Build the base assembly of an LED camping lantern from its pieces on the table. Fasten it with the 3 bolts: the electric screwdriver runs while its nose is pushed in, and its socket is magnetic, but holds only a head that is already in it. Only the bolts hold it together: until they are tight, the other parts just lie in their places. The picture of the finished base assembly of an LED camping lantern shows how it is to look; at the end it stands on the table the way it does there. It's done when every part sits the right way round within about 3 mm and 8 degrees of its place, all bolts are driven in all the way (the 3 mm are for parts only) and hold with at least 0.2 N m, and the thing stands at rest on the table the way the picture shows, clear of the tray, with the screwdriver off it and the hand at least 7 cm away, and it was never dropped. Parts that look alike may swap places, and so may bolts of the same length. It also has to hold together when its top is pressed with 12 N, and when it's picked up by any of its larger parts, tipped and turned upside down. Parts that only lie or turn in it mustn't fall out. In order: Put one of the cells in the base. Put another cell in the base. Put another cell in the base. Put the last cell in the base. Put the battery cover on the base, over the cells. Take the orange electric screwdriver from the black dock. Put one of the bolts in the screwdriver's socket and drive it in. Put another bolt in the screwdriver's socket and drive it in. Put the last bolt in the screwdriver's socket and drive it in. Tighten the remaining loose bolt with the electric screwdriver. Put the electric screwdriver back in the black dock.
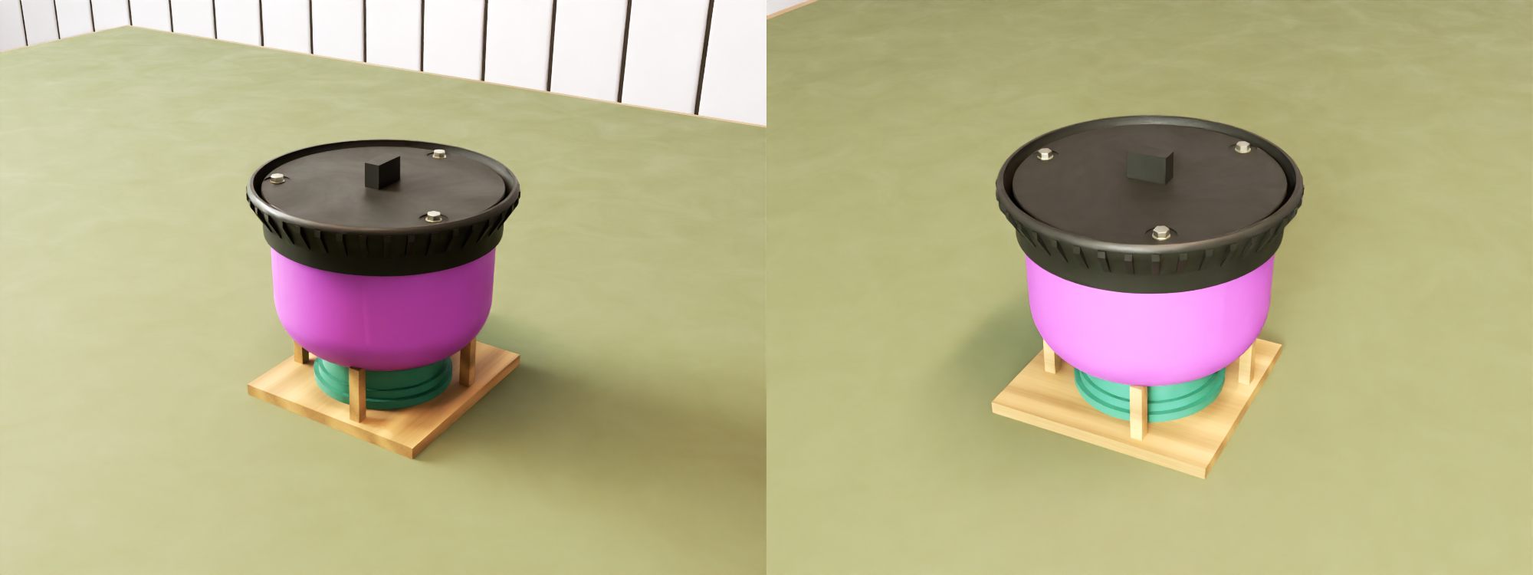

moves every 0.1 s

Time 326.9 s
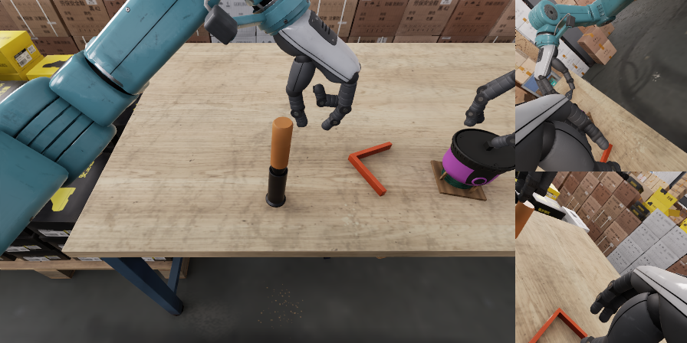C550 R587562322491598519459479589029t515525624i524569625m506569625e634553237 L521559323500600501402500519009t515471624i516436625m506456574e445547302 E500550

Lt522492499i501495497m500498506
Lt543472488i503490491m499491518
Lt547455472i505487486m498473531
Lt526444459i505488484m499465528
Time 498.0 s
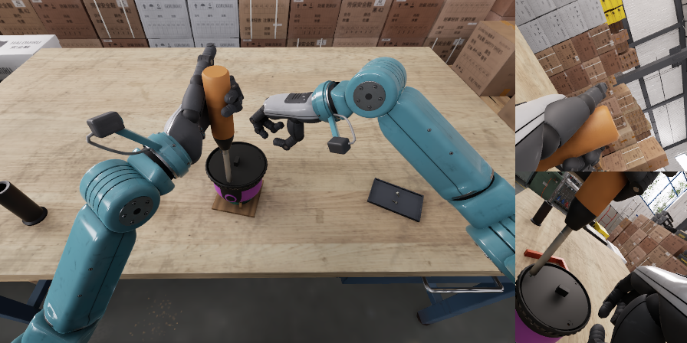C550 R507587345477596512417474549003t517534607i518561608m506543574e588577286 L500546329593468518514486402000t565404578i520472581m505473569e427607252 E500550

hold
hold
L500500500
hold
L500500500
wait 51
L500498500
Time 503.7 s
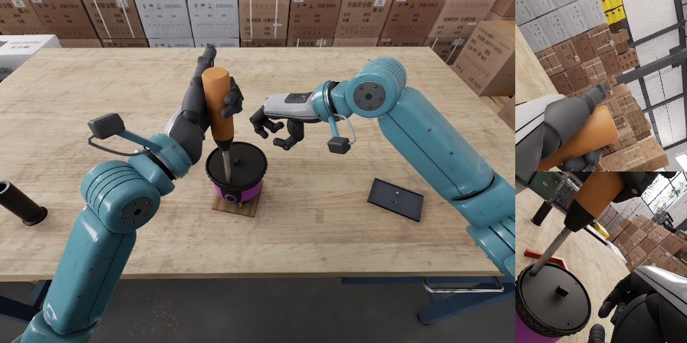C550 R507587345477596512417474549003t517534607i518561608m506543574e588577286 L500546329593468518514486402000t565404578i520472581m505473569e426607252 E500550

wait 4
L500500500
hold
L501501500
hold
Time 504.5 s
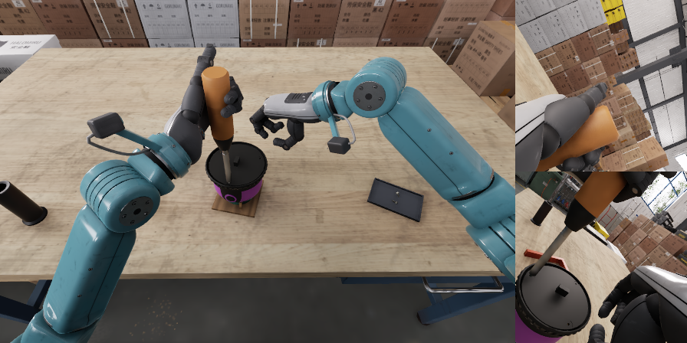C550 R507587345477596512417474549003t517534607i518561608m506543574e588577286 L500546329593468518514486402000t565404578i520472581m505473569e426607252 E500550

hold
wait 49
L500501499
L500503499
L500504500
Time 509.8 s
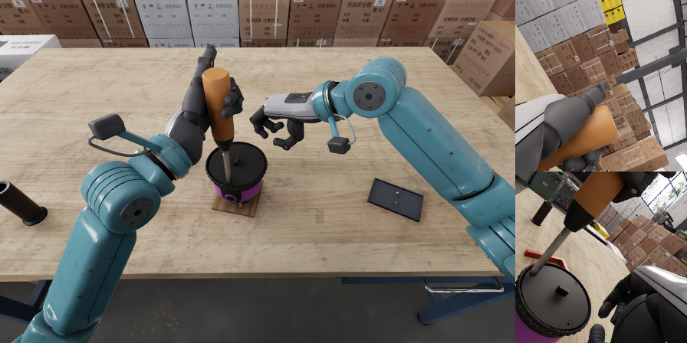C550 R507587345477596513417474548003t517534607i518561608m506543574e588577286 L500546328593468518514486402000t565404578i520472581m505473569e426607252 E500550

L500506501
hold
hold
hold
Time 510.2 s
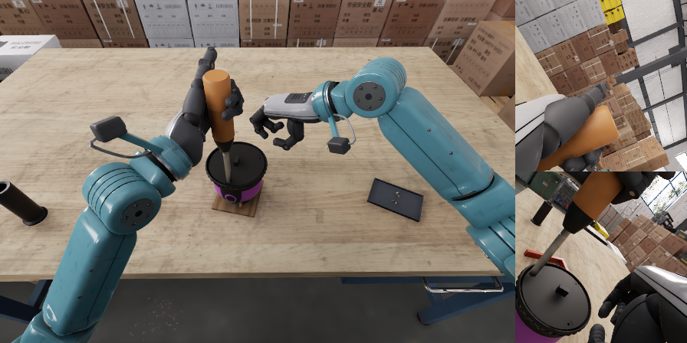C550 R507587345477596513417474548003t517534607i518561608m506543574e588577286 L500547329593469518514486402000t565404578i520472581m505473569e426607252 E500550

hold
hold
hold
L500502501
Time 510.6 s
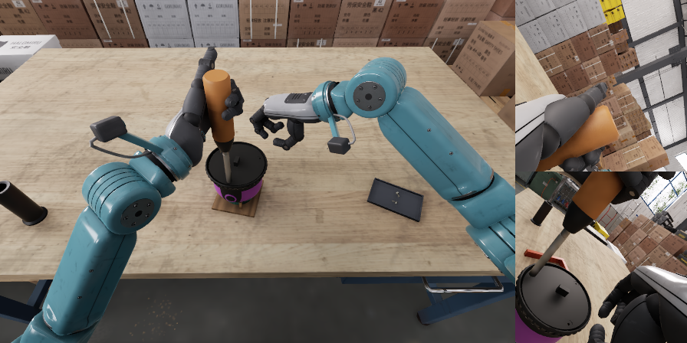C550 R507587345477596513417474548003t517534607i518561608m506543574e588577286 L500547329593469518514486402000t565404578i520472581m505473569e426607252 E500550

L500500501
hold
L499500500
L499501500
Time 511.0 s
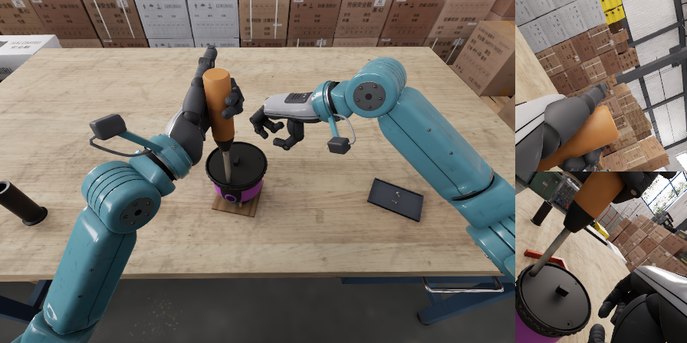C550 R507587345477596512417474549003t517534607i518561608m506543574e588577286 L500547329593469518514486402000t565404578i520472581m505473569e426607252 E500550

hold
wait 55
L500500501
L498500505497500499500
L494500511493500496500
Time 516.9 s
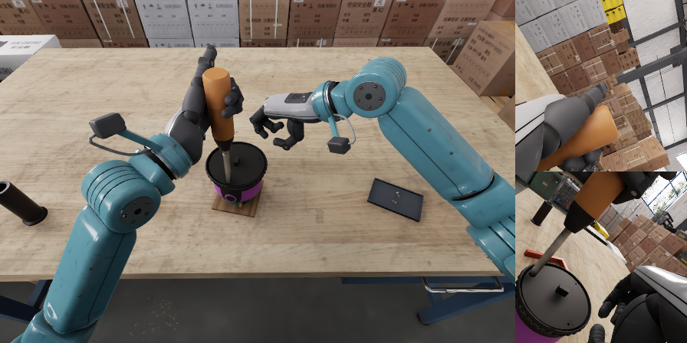C550 R507587345477596513417474548003t517534607i518561608m506543574e588577286 L500547329593469518514485402000t565404578i520472581m505473569e426607252 E500550

L490500516490500494500
L488501520488500493500
L487503522487500492500
L487504523486500492500e496495511
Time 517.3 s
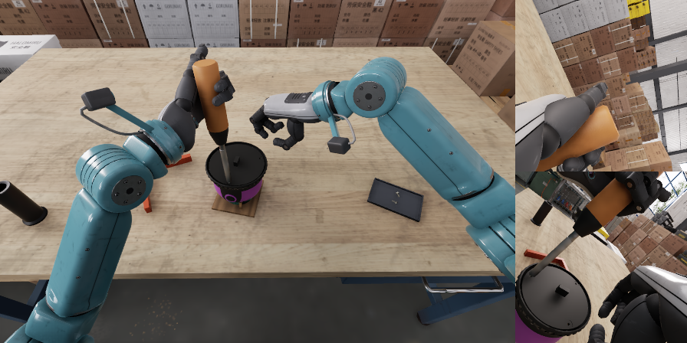C550 R507587345477596513417474549003t517534607i518561608m506543574e588577286 L495547337590463524512468406000t565404578i520472581m505473569e428606256 E500550

L488505521487500493500
L490505517489499494500e492495509
L494502510493499496500
L497498504
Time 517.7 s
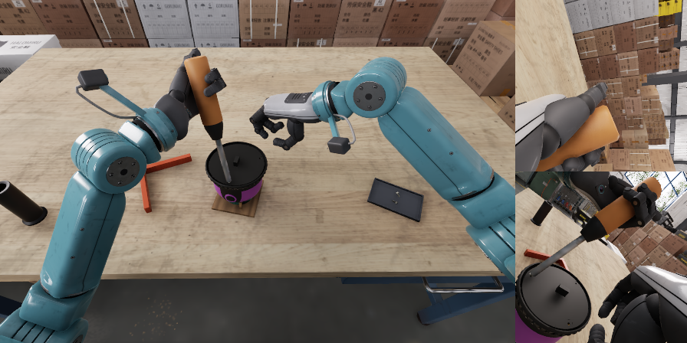C550 R507587345477596512417474549003t517534607i518561608m506543574e588577286 L491548345586460530509452412000t565404578i520472581m505473569e425604260 E500550

L499494500
L500492499
L500492500
L500492500
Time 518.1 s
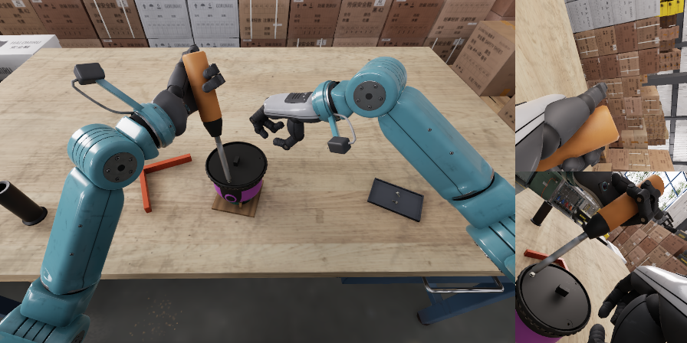C550 R507587345477596513417474548003t517534607i518561608m506543574e588577286 L490546345586459531508452413000t565404578i520472580m505473569e425603261 E500550

hold
L501497500
hold
L500499500
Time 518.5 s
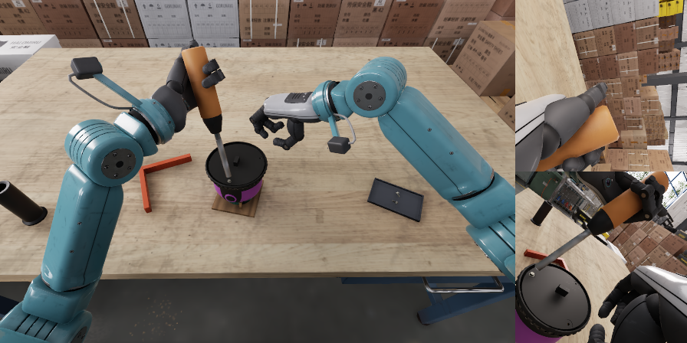C550 R507587345477596512417474549003t517534607i518561608m506543574e588577286 L490544345586459531508452412000t565404578i520472580m505473569e426603262 E500550

hold
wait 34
R504501499498503499500 L500494500
R512504498494509498500 L499486500
R518506498491513498500 L496478501502500502500
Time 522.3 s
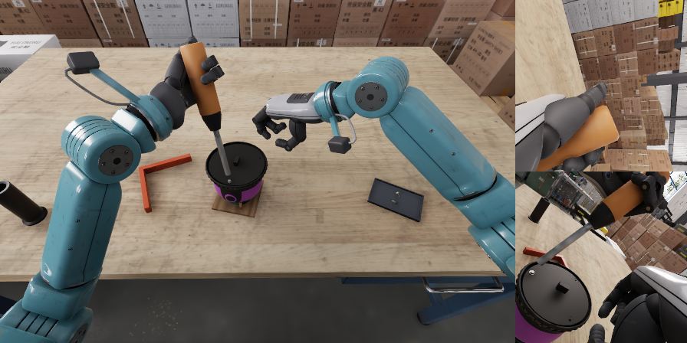C550 R509588345479597510419477554003t517534607i518561608m506543574e589577286 L490542345586459531508452413000t565404578i520472580m505473569e426602263 E500550

R522508497490515497500 L490472501506500505500
R523508497490516497500 L485474502510500507500
R523508497491517497500 L481479502512500508500e470484509
R523508497491517498500 L480486503513500508500
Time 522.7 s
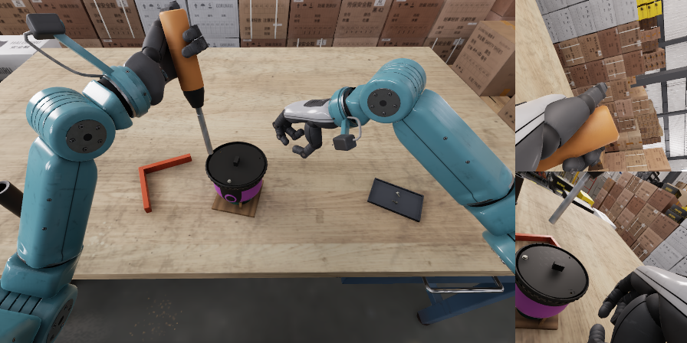C550 R517591343483599502431487571003t517534607i518561608m506543574e593577283 L486533345588462527511462408000t565404578i520472580m505473569e419596269 E500550

R522508497492517498500 L480490503514500509500
R523508496492518498500 L482494503512500508500
R523507496493518498500i500499500 L485496502510500506500
R523507496493518498500t500501500 L490498501506500504500
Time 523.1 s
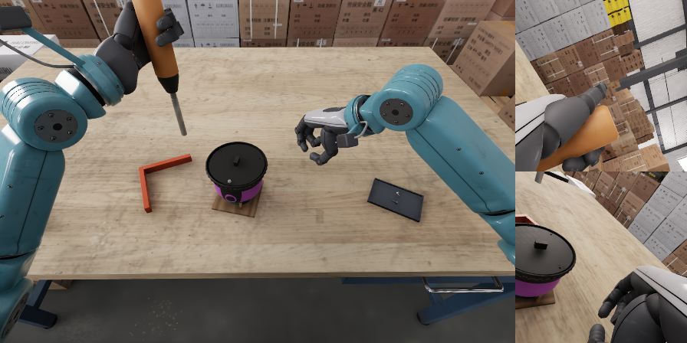C550 R528595342485599493455499589003t517534607i518561608m506543574e597578280 L477530347593468519515483403000t565404578i520472580m505473568e407591268 E500550

R523508495494518498500
R524508496495518498500
R524507496496518498500t500499500
R523507496496519498500t500501500
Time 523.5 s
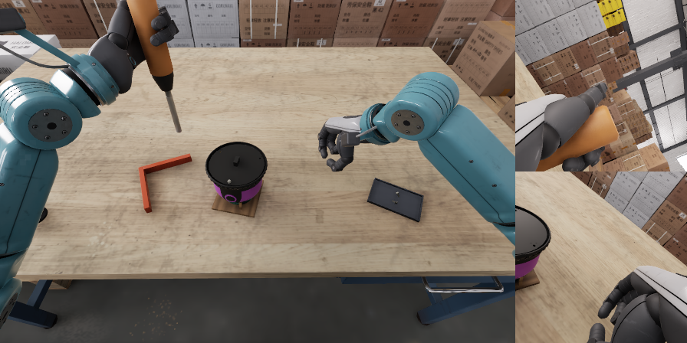C550 R538598340485598490480507598002t517534607i518560608m506543574e601579277 L476530347593469519515485402000t565404578i520472580m505473568e405590268 E500550

R523508496497519499500
R524509496497519499500t500501500
R524508496498519499500
R524508495499519498500
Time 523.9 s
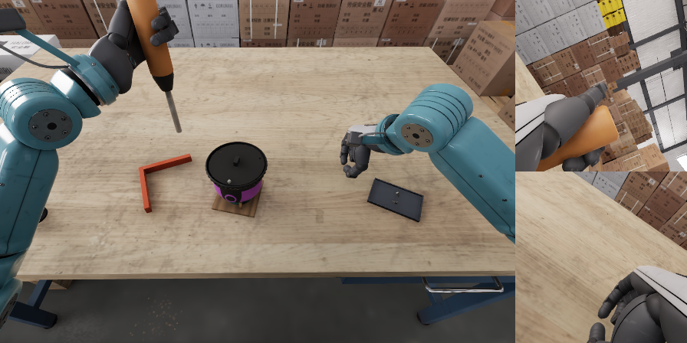C550 R548601338483598490508511599002t517535607i518560608m506543574e604580272 L476530347593469519515485402000t565404578i520472580m505473568e405590268 E500550

R524508495500519498500
R524508495501519499500e509501490
R523507495501519499500
R524507495502519499500
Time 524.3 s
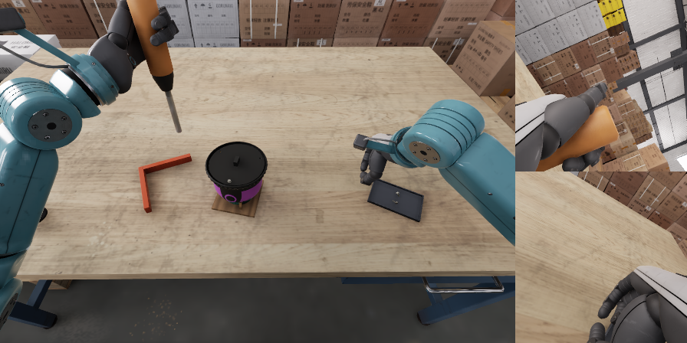C550 R558604336483598496535510593002t517535607i518560608m506543574e608581268 L476530347593469519515485402000t565404578i520472580m505473568e405590268 E500550

R524507494503519499500
R524508494503519499500
R524509494504519499500
R523509495505518499500
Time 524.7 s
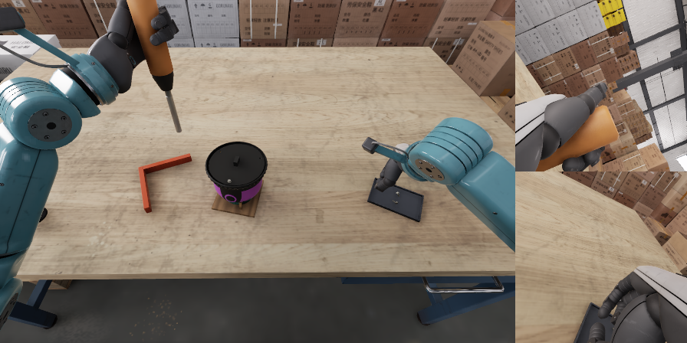C550 R567607334483599504557507582002t517535607i518560608m506543574e610583262 L476530347593469519515485402000t565404578i520472580m505473568e405590268 E500550

R523509494506518499500
R523510494507518500500
R522511494507518500500
R520513494507517499500
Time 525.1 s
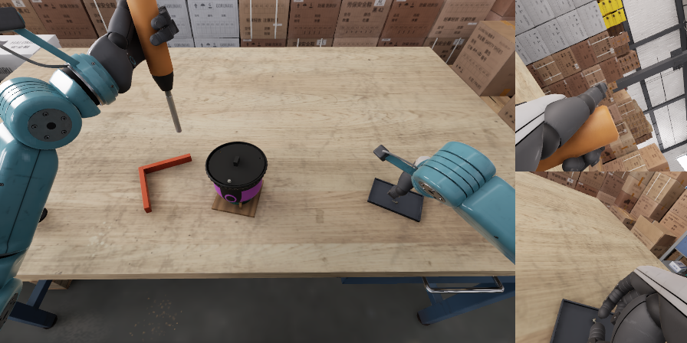C550 R578612332487597518579499562002t517535607i518560608m506543574e612585255 L476530347593469519515485402000t565404578i520472580m505473568e405590268 E500550

R518515495508516499500e502504486
R513515496506511499500
R508515497503506499500
R503512499
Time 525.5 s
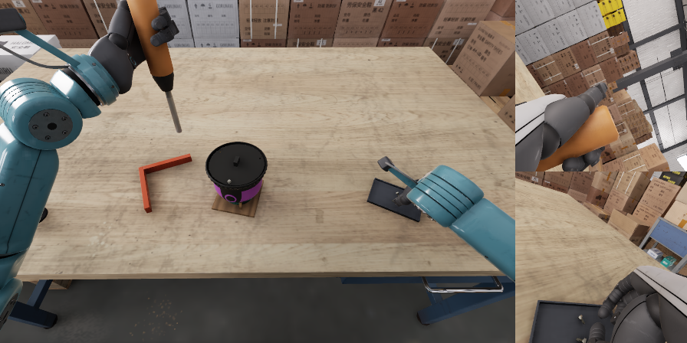C550 R584618331492596528588493547002t517535607i518560608m506543574e613587250 L476530347593469519515485402000t565404578i520472580m505473568e405590268 E500550

hold
hold
hold
hold
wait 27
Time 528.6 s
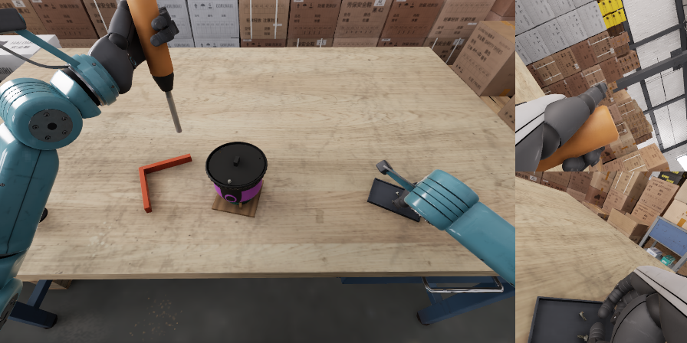C550 R584620331492596528588493547002t517535607i518560608m506543574e612587250 L476530347593469519515485402000t565404578i520472580m505473568e405590268 E500550

R500501501500504501500
R500502503500508502500
R500502504500511502500
R500502504499512501500
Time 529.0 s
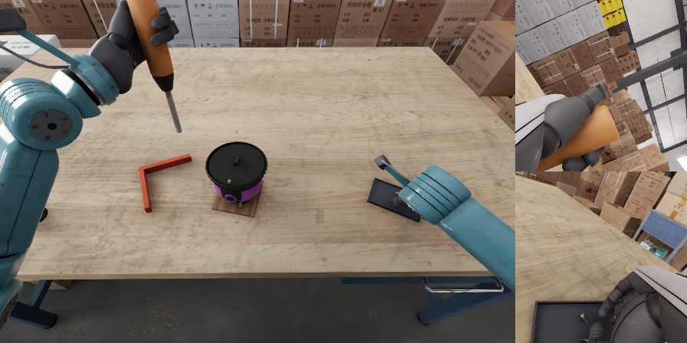C550 R585620332493595529592495538002t517535607i518560608m506543574e609589252 L476530347593469519515485402000t565404578i520472580m505473568e405590268 E500550

R499502504499512501500
R499503505499512501500
R500503504499512501500
R500503504499511502500
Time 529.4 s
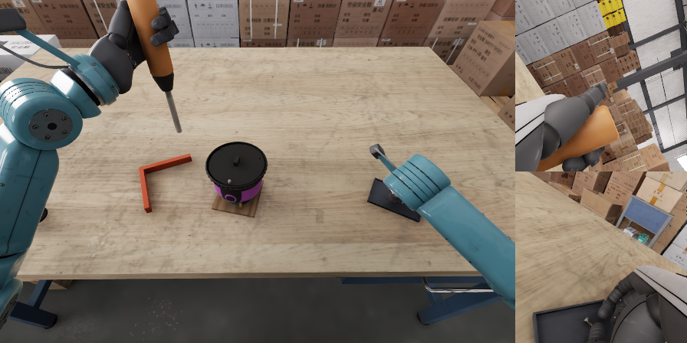C550 R584621334496596528597497523002t517535607i518560608m506543574e603592257 L476530347593469519515485402000t565404578i520472580m505473568e405590268 E500550

R500503504500510502500
R499502503500509501500
R499502502500507500500
R500504502500504500500
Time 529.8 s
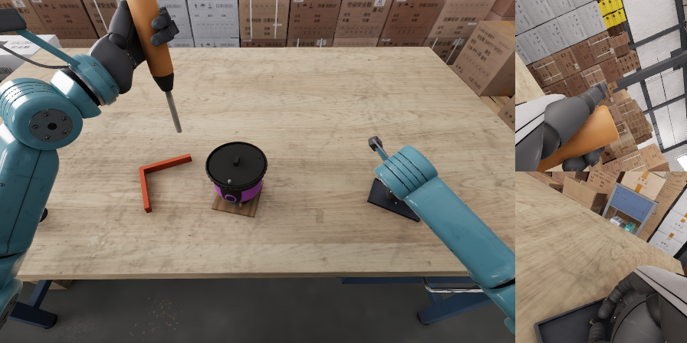C550 R584622335498596528600499508002t517535607i518560608m506543574e598594260 L476530347593469519515485402000t565404578i520472580m505473568e405590268 E500550

R501505501499503500500
R500505501 L500499500501500501500
R499505500500501500500
R500505500
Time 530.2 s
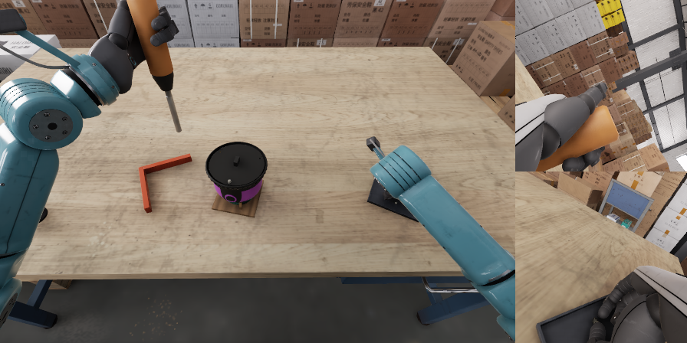C550 R584624336499596528600499505001t517535606i518560608m506543574e597595261 L476530347593469519515486402000t565404578i520472580m505473568e405590268 E500550

R500500500
Rt500499500
Ri500499499
hold
hold
